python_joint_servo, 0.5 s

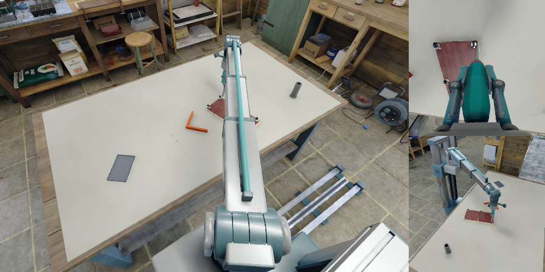R joints 36 89 214 214 3 -88 -50, 783 -510 165, 4 4 -100, 25 -97 -2, 28. Torso joints 680. Base. Camera 18 130 902, 51 -33 -79, -54 -84 0
arm.servo_j([0.623, 1.552, 0.214, 0.214, 0.058, -1.528, -0.879])
arm.gripper.move(0.028)
torso.move(0.680)
base.move(0.000, 0.000, 0.000)

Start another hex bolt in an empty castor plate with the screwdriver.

arm.servo_j([0.620, 1.543, 0.214, 0.214, 0.059, -1.523, -0.877])
arm.gripper.move(0.000)
